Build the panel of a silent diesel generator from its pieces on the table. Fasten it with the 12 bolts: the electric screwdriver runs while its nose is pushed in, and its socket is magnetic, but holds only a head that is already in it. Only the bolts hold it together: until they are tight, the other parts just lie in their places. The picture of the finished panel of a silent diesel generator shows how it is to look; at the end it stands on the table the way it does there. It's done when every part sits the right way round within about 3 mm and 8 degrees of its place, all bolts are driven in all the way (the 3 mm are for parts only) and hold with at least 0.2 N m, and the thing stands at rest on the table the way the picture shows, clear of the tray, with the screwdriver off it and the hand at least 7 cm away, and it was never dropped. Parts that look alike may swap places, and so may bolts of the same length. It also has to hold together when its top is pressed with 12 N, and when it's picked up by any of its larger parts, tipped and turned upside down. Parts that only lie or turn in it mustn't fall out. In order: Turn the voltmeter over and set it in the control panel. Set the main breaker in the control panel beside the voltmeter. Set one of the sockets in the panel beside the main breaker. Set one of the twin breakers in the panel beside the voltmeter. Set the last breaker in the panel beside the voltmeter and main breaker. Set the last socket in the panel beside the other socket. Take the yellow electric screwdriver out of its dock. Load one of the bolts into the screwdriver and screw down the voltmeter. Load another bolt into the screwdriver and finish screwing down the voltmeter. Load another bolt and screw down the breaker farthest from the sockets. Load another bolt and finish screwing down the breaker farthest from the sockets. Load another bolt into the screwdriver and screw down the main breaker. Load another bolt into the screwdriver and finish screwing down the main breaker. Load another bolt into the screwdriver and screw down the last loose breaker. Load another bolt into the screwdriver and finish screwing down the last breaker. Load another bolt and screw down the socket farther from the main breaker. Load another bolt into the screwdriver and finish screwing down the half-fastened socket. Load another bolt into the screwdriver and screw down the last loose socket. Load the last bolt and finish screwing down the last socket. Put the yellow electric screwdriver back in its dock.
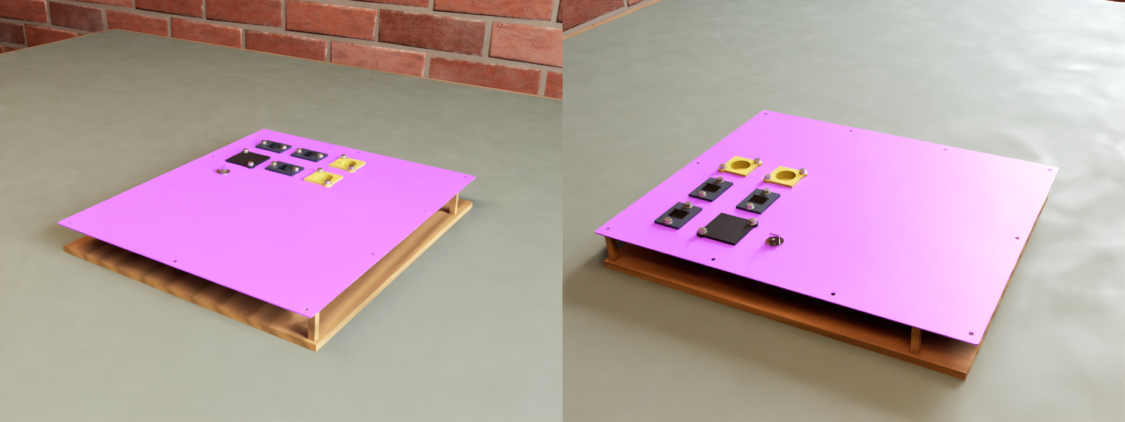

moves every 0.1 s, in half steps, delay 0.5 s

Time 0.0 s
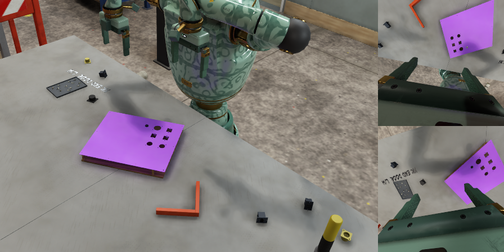C539 R437672573500600500571500429110e400619635 L502653509500600501430499571110e570613487

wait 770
R501496502 L501496502
R501484502 L501484502e507472512
R501470502 L502470503e512448521
R504462502498500501500 L504462502498500501500e511440519
R503468501 L503468501e508450514
Re502490499 L499484498500500500500e503468510
R497500499502500499500
hold
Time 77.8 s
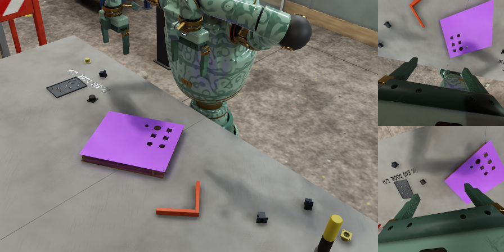C539 R437670573500600500571500429110e401618635 L502651509500600501430499571110e571611488

L500498500
hold
hold
hold
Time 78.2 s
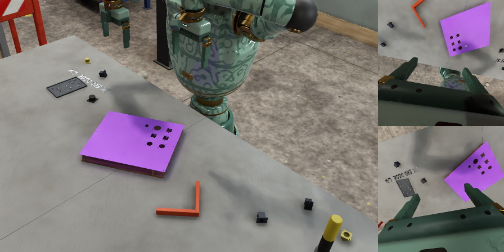C539 R437665573500600499571500429110e402612636 L502646509500600501430499571110e572600491

hold
hold
hold
hold
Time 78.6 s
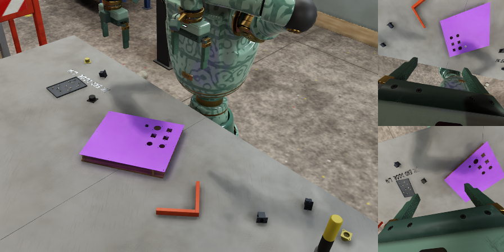C539 R437665573500600500571500429110e402612636 L502646509500600501430499571110e572600491

hold
hold
hold
hold
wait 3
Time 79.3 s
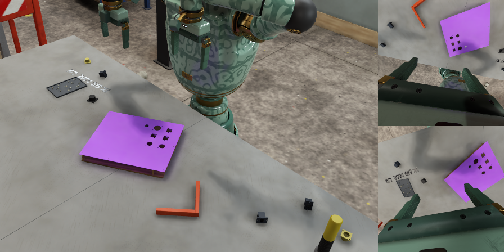C539 R437665573500600500571500429110e402612636 L502646509500600501430499571110e572600491

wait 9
R500498500500500500497
R497504502500502500500
R493514504500504500492
R485530509500506500500
R473546514500510500489
R463562520500514500500
R457574526498516501489
R455578529498518501500
R455580529500518500489
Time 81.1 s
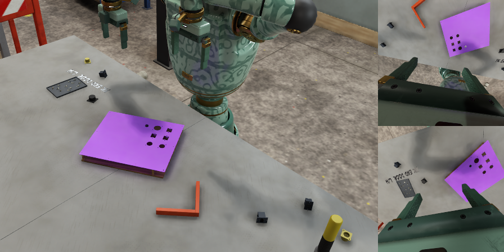C539 R436667573500600500570500428099e401613636 L502646509500600501430499571110e572600491

R455580529501516502500
R455578527501516502489
R453576523498518501500
R451578523498518501489
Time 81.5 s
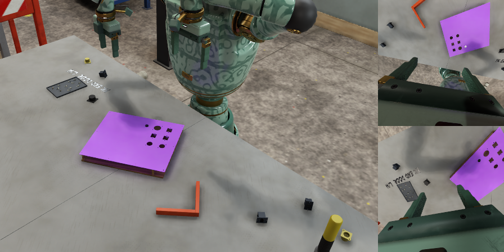C539 R430677576500600500564500423077e399621643 L502646509500600501430499571110e572600491

R452576524499518503500
R456572524499516503496
R465564519500512500500
R473558514500508500500
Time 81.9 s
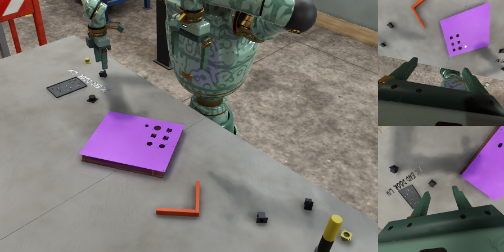C539 R419697583500600500552500415055e398631651 L502646509500600501430499571110e572600491

R485552506498506501500
R497548502
R500538500
R500526500
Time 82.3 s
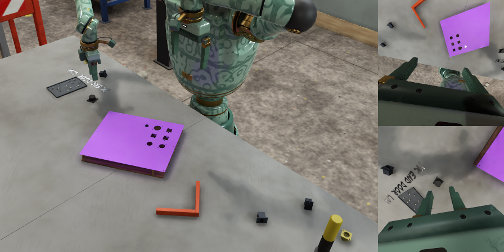C539 R409712587499600500542500409040e398639657 L502646509500600501430499571110e572600491

R500512500
hold
hold
hold
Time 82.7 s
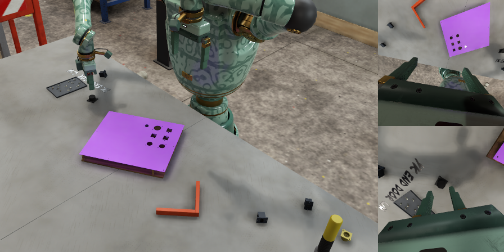C539 R405726590500600499536500407040e398644657 L502646509500600501430499571110e572600491

hold
hold
hold
hold
hold
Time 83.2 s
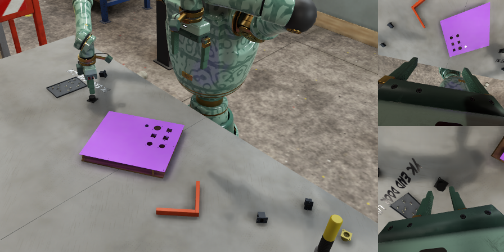C539 R404730590499600499536499407040e398646656 L502646509500600501430499571110e572600491

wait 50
R500500500
R502508499
R502518499502500499500
R500528500
R500534500
R500530500
R500524500
R500518500
R501512502
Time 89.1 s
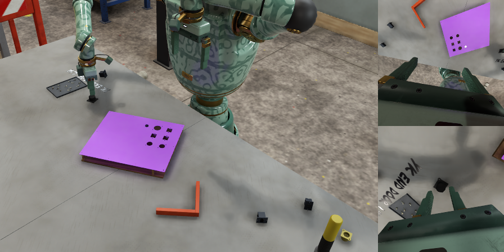C539 R404732589500600500536500407040e398647655 L502646509500600501430499571110e572600491

R501506502
R501502502
hold
hold
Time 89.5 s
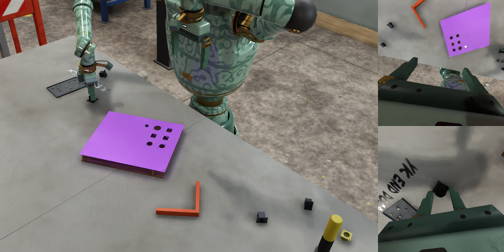C539 R404738589500600500536500407040e399650653 L502646509500600501430499571110e572600491

hold
hold
hold
hold
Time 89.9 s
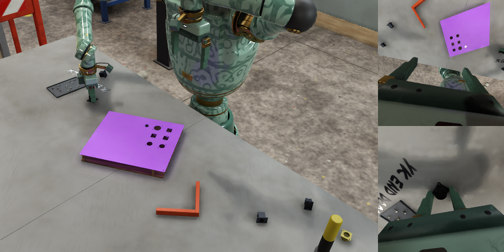C539 R404741590500600500536500407040e399651653 L502646509500600501430499571110e572600491

hold
hold
hold
hold
hold
R500500500500500500460
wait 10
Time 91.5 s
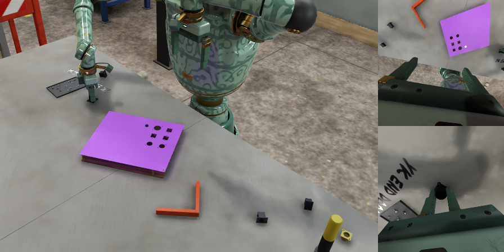C539 R404741589500600500536500407026e399651653 L502646509500600501430499571110e572600491

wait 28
R500498500
R500490500 L499506503504500502500
R500480500 L494512506506500506493
R501462502499500498500 L487524510513500513500
R504448502499502498500 L479536515519500521491
R508446498498506497500 L472550519527500526500
R511452491496510493500 L467558522530500531493
R516458484490520487500 L463562524532500534500
R523464477484528481500 L463562524535500535493
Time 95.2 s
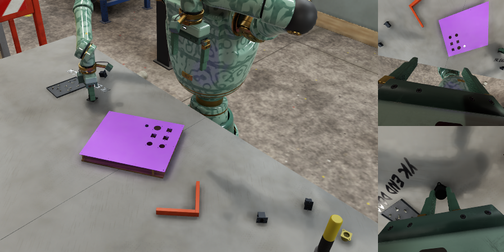C539 R404739589500600500536500407026e399650653 L502647509499600503430497571110e573602490

R534474471483536475500 L463562524535500535500
R538482466482544469500 L463562524533500536493
R539486463481546465500 L463560524535500535500
R540486462481546460500 L462558523535500535492
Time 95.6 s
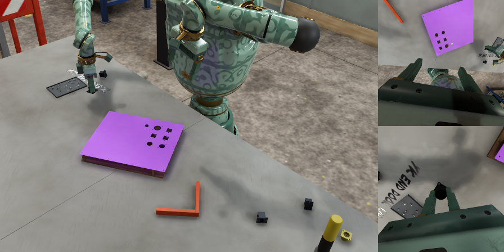C539 R405729589502600498533498406026e398646657 L496656512483597519432475569089e577614486

R540484462484544458500 L464558522534500533500
R540484462488542456500 L467558519534498533493
R541484464488542453500 L468556517533498536500
R542484465490540452500 L468556517533498536493
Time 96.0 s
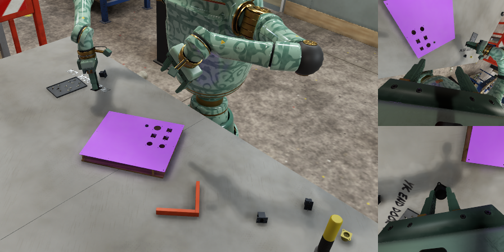C539 R412722582517597483504482402026e399647661 L487671518458579544445439557075e582630484

R537484469494534455500 L469554518531498533500e484596516
R534486471497530455500 L473550516529500529500e485610530
R534484471497528455500 L476546514527500526494e487622545
R535482470496528451500 L477542516524498525500e487620557
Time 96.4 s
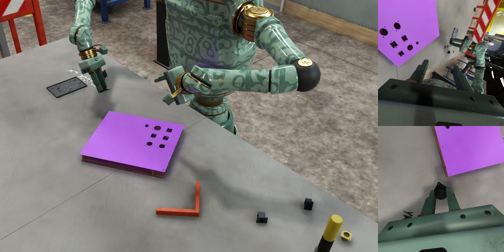C539 R420719575534588466470476408026e401652664 L480682522444557560460418540060e583643484

R538480466499526447500 L475534520519498521500e483604557
R538478466501524443500 L473522525514498512500e479574547
R536478467502522441500 L472512528509498507500e477550535
R537478469502518441500 L471504529e476536526
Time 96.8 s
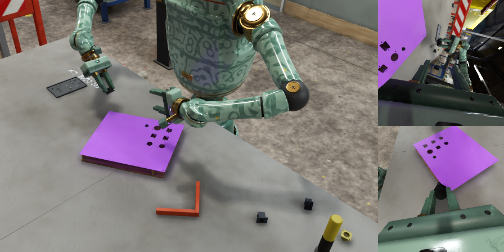C539 R429715567552569449436491423026e402657665 L473695526433522571485403516053e580664488

R535480470505514441500 L472502528
R535480470505512441500 L480498521e485520514
R535480470504510444500 L489498513500500500500
R534482471503506454500e518538475
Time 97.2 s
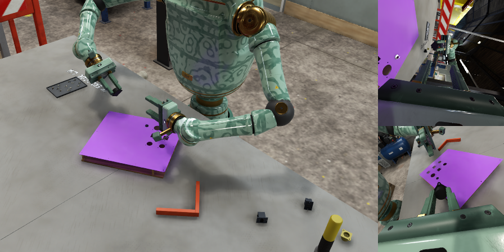C539 R437711560563546437424519438026e404665663 L468703530431502572499400501047e576685499

R533486469503502466500
R534494468501500483500
R529496471501500495500
R521498481
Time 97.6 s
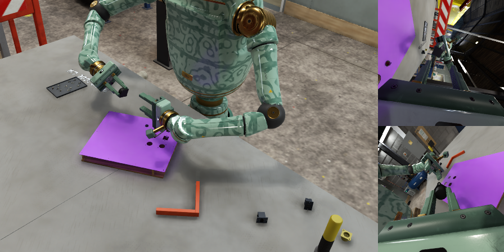C539 R444707553570518431434554447026e408675660 L462703536430500572501400500047e572692503

R514500489
hold
hold
hold
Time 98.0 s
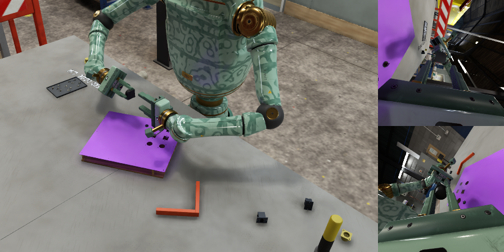C539 R451704547571501429449570450026e412682654 L461703536430499572501400500047e571692504

hold
hold
hold
hold
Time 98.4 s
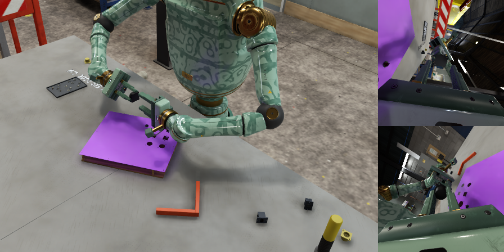C539 R455704543571501429449571450026e412683651 L461703536430500572501400500047e571692504

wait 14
L498500504
L493500509501500502503e494512510
L488500514e490518518
L482500520500498500495e486522523
L482500520500498500500
L486500515
L489500509
L491500508
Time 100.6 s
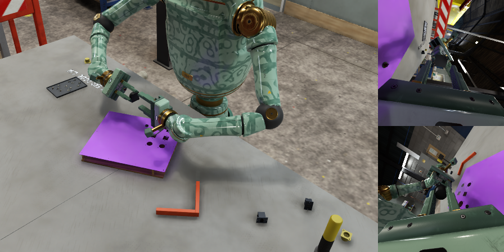C539 R455704543571501429449571450026e412683651 L461703537430499572501400500050e571693505

L494500506
L498498504
hold
hold
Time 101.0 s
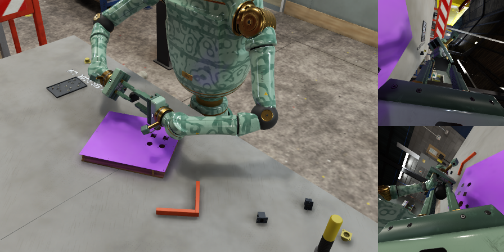C539 R455704543571501429449571450026e412683651 L457703541430499571501400499045e568697508

hold
hold
hold
hold
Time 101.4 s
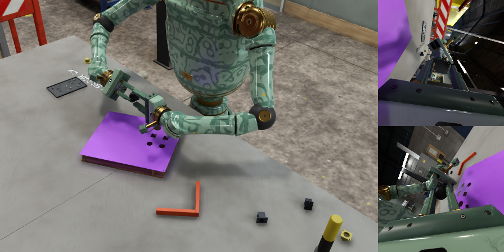C539 R455704543571501429449571450026e412683651 L456704542430499571501400499045e566697509

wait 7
L502500499500498500500
hold
L503498501500498500500
L503498501502496499500
hold
L501500502500498500500
hold
hold
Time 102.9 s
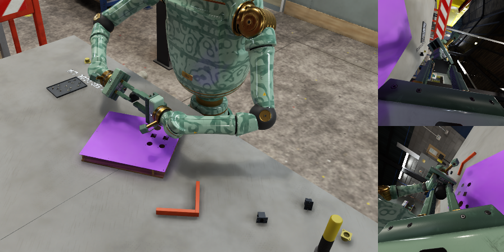C539 R455704543571501429449571450026e412683651 L456704542429499571501400499045e567697509

hold
hold
hold
hold
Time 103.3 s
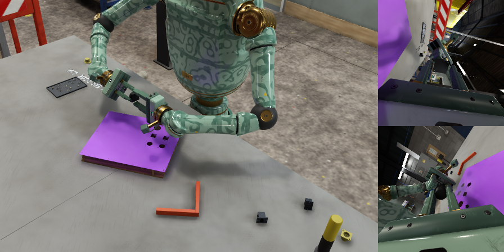C539 R455704543571501429449571450026e412683651 L456703542428498569501400499045e568697509

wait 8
L500498500500500500460
L500498500500500500460
L502500499500500500467
hold
hold
hold
hold
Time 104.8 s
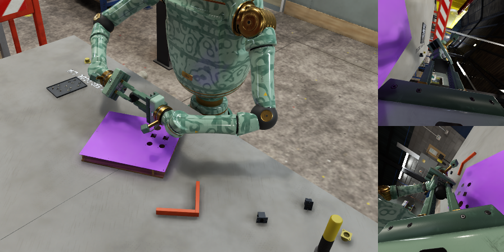C539 R455704543571501429449571450026e412683651 L456703542428499569501400499033e568697509

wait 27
R500498500499500498515
hold
L501498502
hold
R499500503
R495500508
R486500515 L502498499
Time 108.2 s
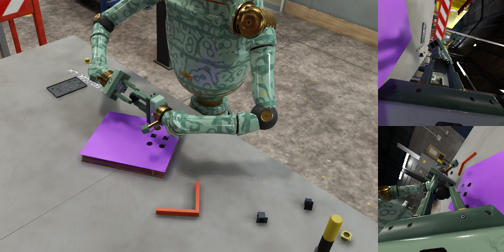C539 R455704543571500429450571450041e412683651 L456704542428499569501400499033e568697509

R474500530499500503500 L506498494
R463502543500500507500 L513500487
R461506551501498513500 L523502479498500497500
R461508560502496522503 L528504476494500490500
R462510574502494534500 L524510486488500477500
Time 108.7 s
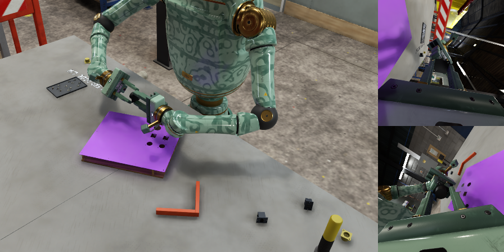C539 R454704543571500429450571450041e412683651 L456703542428499569501400499033e568697509

R460514585503490545494 L520516498484500465500
R460516589503486552500 L515520502480498458500
R460518589503484552500 L515520502478498455500
R460518589505480551500 L517520501478496455500
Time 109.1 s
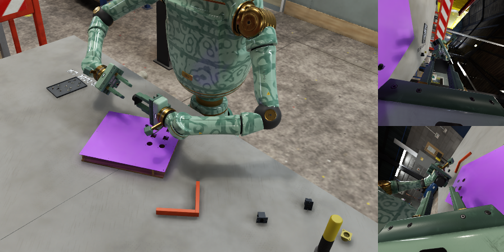C539 R447705552571504429446568450041e411679659 L459704539428500569500400499033e571696508

R461518591505478551500 L517520501478494455500
R459518592506474550500 L514518501478492455500
R458518593508472549503 L514516501475492454500
R455518592507470547500 L516518500475492454500
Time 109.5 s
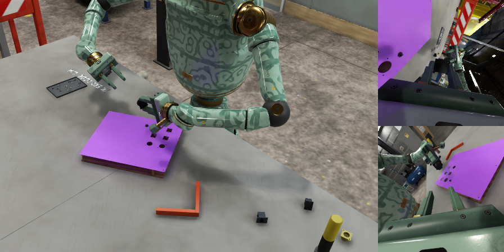C539 R437708571569531435429546446038e408666672 L463708538431529566472405512033e574685498

R453516593509468546493 L518518499476490456500
R455516592511468545500 L518516499475488459500
R455514592511466542500 L518514499473486458500
R454514595515464540500 L517514497471486459500
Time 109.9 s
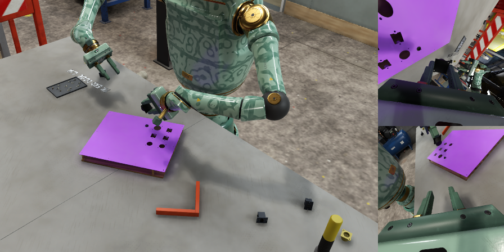C539 R428712591562558448426520435040e409654684 L466712538443560556442422525033e569671489

R453516593516462539500 L517514497471486459500
R456516589516462535500 L520512498472486461500
R460518582516466530503 L520512498472486465500
R470524560513474522500 L516514500476490472500
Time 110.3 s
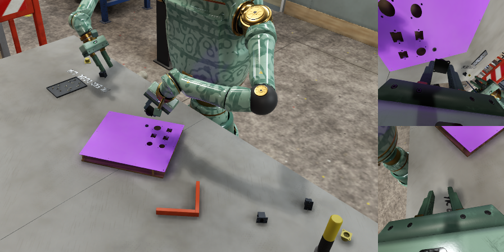C539 R418716611548580465439501420034e413644692 L470716538463585538419450532033e557664485

R482530536508482514496 L512518500482492478500
R491536520505490509500 L507526500490496487500
R496538509 L504532500497498495500
R501530502 L503528501
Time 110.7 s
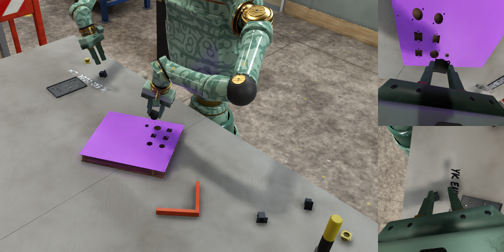C539 R408719631531594485463497407034e418638698 L474720537486598515406482530033e541656485

R502520499 L503520501500500500500
R501510502
hold
hold
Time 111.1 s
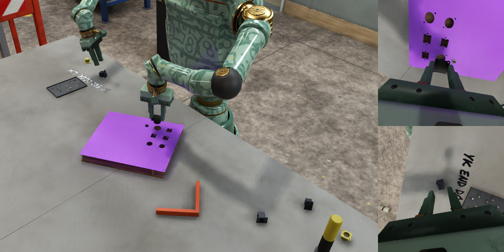C539 R405726638523597493475499403032e419637699 L476725536499600503403499526033e530653488

L500500500
hold
hold
hold
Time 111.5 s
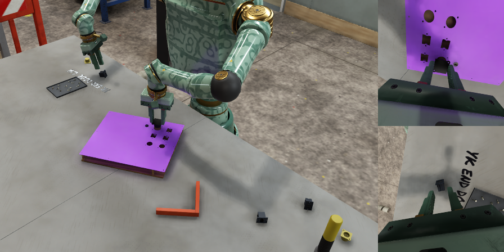C539 R405730638523597493475499403032e418639698 L476728536500600503403499526033e530656489

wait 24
L501502502497500499500
L501504502496500500500
L500506500494498501500
L500508500493500504500
L500508500495500503500
L501508502
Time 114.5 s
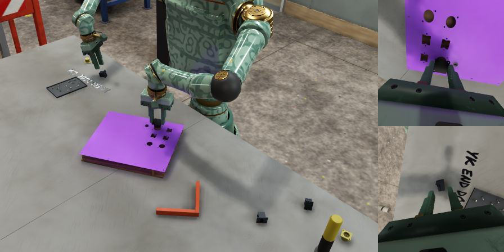C539 R405730638523597493474499403032e418639698 L476728536500600503403499526033e530656489

L501510502
L498510501
L500500500
hold
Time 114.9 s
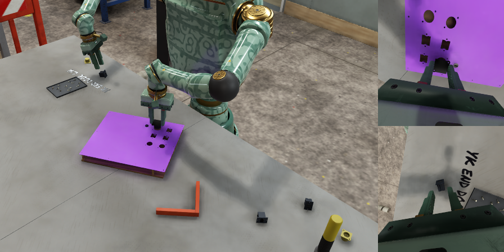C539 R405730638523597493474499403032e418639698 L476730536498600499403499525033e529657490

hold
hold
hold
hold
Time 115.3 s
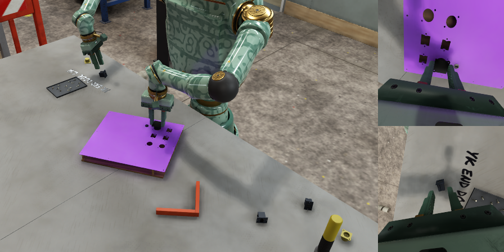C539 R405730638523597493474499403032e418639698 L476731537498600498403499525033e528657490

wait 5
L500502500
L500504500
hold
hold
L500506500
hold
hold
L500504500
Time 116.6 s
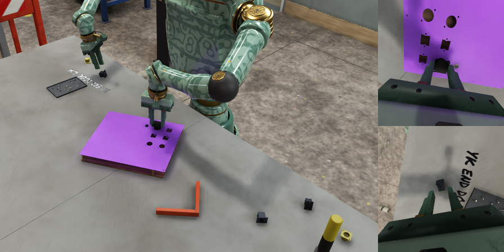C539 R405730638523597493474499403032e418639698 L476731537498600498403499525033e528657490

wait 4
Le493490500
hold
hold
hold
L500506500
hold
hold
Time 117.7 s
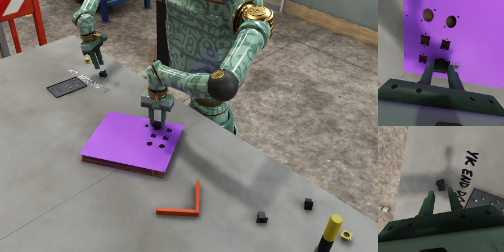C539 R405730638523597493474499403032e418639698 L476731537498600498403499525033e528656490

L502506499
L499504498
L498504501
L498506501
L501506502
L502504503
hold
L503506501
L504506500
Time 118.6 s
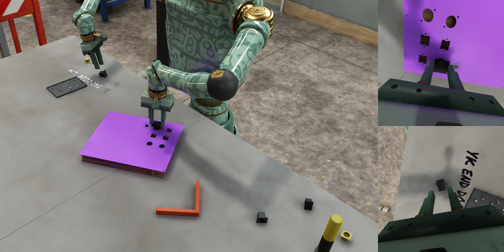C539 R405730638523597493474499403032e418639698 L475731536498600498403499525033e527656490

hold
L505504497
L505506497
L502506496
